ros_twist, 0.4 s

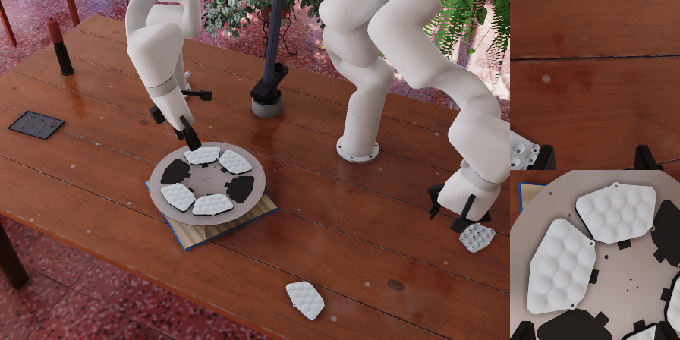R 384 -51 151, 0 36 -93, 54 78 30, 80. L 319 619 113, 0 -22 -98, 0 -98 22, 57. Camera 1195 552 1015, -64 -32 -70, -44 90 0

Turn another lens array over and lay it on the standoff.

right_twist: {linear: {x: 0.000, y: 0.000, z: 0.000}, angular: {x: 0.00, y: 0.00, z: 0.00}}
right_gripper: {position: 0.080}
left_twist: {linear: {x: -0.085, y: 0.142, z: -0.103}, angular: {x: 0.41, y: -0.10, z: -0.74}}
left_gripper: {position: 0.078}
